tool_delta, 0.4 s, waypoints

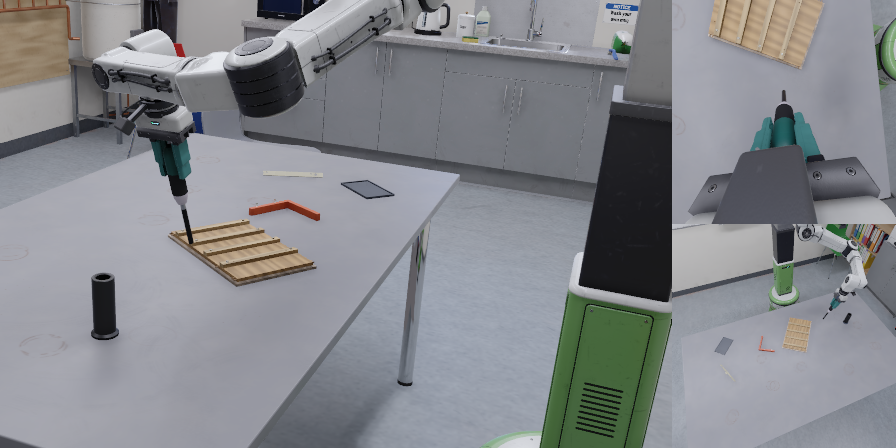R -273 417 1406, 15 96 25, 91 -3 -40, 30. Base. Camera 682, 2 34 94, 100 -7 0

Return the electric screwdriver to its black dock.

R377483407507475472470
